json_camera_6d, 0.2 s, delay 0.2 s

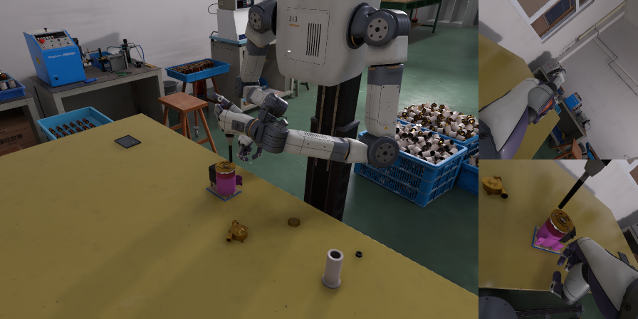R 40 4 1246, 2 86 50, -92 21 -33, 5, tips 18 33 106, 18 61 108, 6 44 74, -10 40 66, -21 39 59. L -42 -178 1084, -22 -57 79, 97 -6 23, 0, tips 66 -95 80, 22 -47 81, 5 -44 79, -12 -37 74, -29 -43 74. Base. Camera 712, -2 -86 -50
{"right": {"position": [0.040, 0.004, 1.246], "rotation": [0.387, 0.458, -0.801, -0.922, 0.210, -0.325], "gripper": 0.005, "thumb": [0.018, 0.033, 0.106], "index": [0.018, 0.061, 0.108], "middle": [0.006, 0.044, 0.074], "ring": [-0.010, 0.040, 0.066], "little": [-0.021, 0.039, 0.059]}, "left": {"position": [-0.042, -0.178, 1.084], "rotation": [0.084, -0.820, -0.566, 0.971, -0.061, 0.232], "gripper": 0.000, "thumb": [0.066, -0.095, 0.080], "index": [0.022, -0.047, 0.081], "middle": [0.005, -0.044, 0.079], "ring": [-0.012, -0.037, 0.074], "little": [-0.029, -0.043, 0.074]}, "base": [0.000, 0.000, 0.000]}

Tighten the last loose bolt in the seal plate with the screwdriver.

{"right": {"position": [0.040, 0.004, 1.246], "rotation": [0.387, 0.458, -0.801, -0.922, 0.210, -0.325], "gripper": 0.005, "thumb": [0.017, 0.033, 0.106], "index": [0.017, 0.061, 0.108], "middle": [0.006, 0.044, 0.074], "ring": [-0.010, 0.040, 0.066], "little": [-0.021, 0.039, 0.059]}, "left": {"position": [-0.042, -0.183, 1.090], "rotation": [0.084, -0.823, -0.561, 0.977, -0.042, 0.208], "gripper": 0.000, "thumb": [0.064, -0.095, 0.080], "index": [0.022, -0.047, 0.077], "middle": [0.005, -0.045, 0.076], "ring": [-0.012, -0.038, 0.070], "little": [-0.029, -0.043, 0.074]}, "base": [0.000, 0.000, 0.000]}
